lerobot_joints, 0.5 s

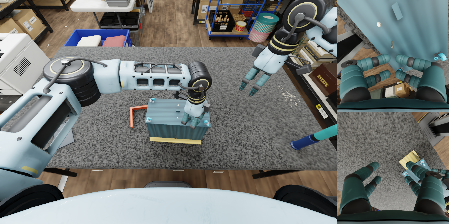R joints 91 65 -79 107 -86 102 88, 453 -295 1103, 0 0 -100, -70 71 0, 56, tips 19 -36 131, 19 36 131, -19 36 131, -19 -36 131. L joints 84 1 -97 85 -90 76 49, 386 -111 963, -8 -12 -99, 82 -57 0, 8, tips 19 12 109, 19 -12 109, -19 -12 109, -19 12 109. Torso joints 767. Base. Head 0 58. Camera 123 -2 1452, 53 0 -85, 0 -100 0
{"right_j1.pos": 91.0, "right_j2.pos": 64.9, "right_j3.pos": -78.9, "right_j4.pos": 106.8, "right_j5.pos": -86.1, "right_j6.pos": 101.5, "right_j7.pos": 87.6, "right_grip.pos": 50, "right_thumb_x.pos": 18.7, "right_thumb_y.pos": -36.2, "right_thumb_z.pos": 130.7, "right_index_x.pos": 18.6, "right_index_y.pos": 35.5, "right_index_z.pos": 131.2, "right_middle_x.pos": -18.6, "right_middle_y.pos": 35.9, "right_middle_z.pos": 130.9, "right_ring_x.pos": -18.6, "right_ring_y.pos": -35.8, "right_ring_z.pos": 130.8, "left_j1.pos": 84.3, "left_j2.pos": 1.3, "left_j3.pos": -97.0, "left_j4.pos": 84.9, "left_j5.pos": -89.8, "left_j6.pos": 75.6, "left_j7.pos": 48.7, "left_grip.pos": 7, "left_thumb_x.pos": 18.6, "left_thumb_y.pos": 12.1, "left_thumb_z.pos": 109.0, "left_index_x.pos": 18.6, "left_index_y.pos": -11.9, "left_index_z.pos": 109.3, "left_middle_x.pos": -18.6, "left_middle_y.pos": -12.0, "left_middle_z.pos": 109.3, "left_ring_x.pos": -18.6, "left_ring_y.pos": 12.1, "left_ring_z.pos": 109.1, "t1.pos": 766.8, "forward.pos": 0.0, "left.pos": 0.0, "turn_left.pos": 0.0, "pan.pos": 0.1, "tilt.pos": 58.1}

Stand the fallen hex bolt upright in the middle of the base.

{"right_j1.pos": 91.0, "right_j2.pos": 64.9, "right_j3.pos": -78.9, "right_j4.pos": 106.8, "right_j5.pos": -86.1, "right_j6.pos": 101.5, "right_j7.pos": 87.7, "right_grip.pos": 50, "right_thumb_x.pos": 18.7, "right_thumb_y.pos": -36.4, "right_thumb_z.pos": 130.8, "right_index_x.pos": 18.6, "right_index_y.pos": 35.8, "right_index_z.pos": 131.2, "right_middle_x.pos": -18.6, "right_middle_y.pos": 36.3, "right_middle_z.pos": 131.0, "right_ring_x.pos": -18.6, "right_ring_y.pos": -35.6, "right_ring_z.pos": 130.8, "left_j1.pos": 83.2, "left_j2.pos": 1.3, "left_j3.pos": -97.8, "left_j4.pos": 84.6, "left_j5.pos": -90.5, "left_j6.pos": 74.6, "left_j7.pos": 47.7, "left_grip.pos": 7, "left_thumb_x.pos": 18.6, "left_thumb_y.pos": 12.1, "left_thumb_z.pos": 109.0, "left_index_x.pos": 18.6, "left_index_y.pos": -12.0, "left_index_z.pos": 109.3, "left_middle_x.pos": -18.6, "left_middle_y.pos": -12.1, "left_middle_z.pos": 109.2, "left_ring_x.pos": -18.6, "left_ring_y.pos": 11.4, "left_ring_z.pos": 108.9, "t1.pos": 766.8, "forward.pos": 0.0, "left.pos": 0.0, "turn_left.pos": 0.0, "pan.pos": 0.0, "tilt.pos": 58.0}
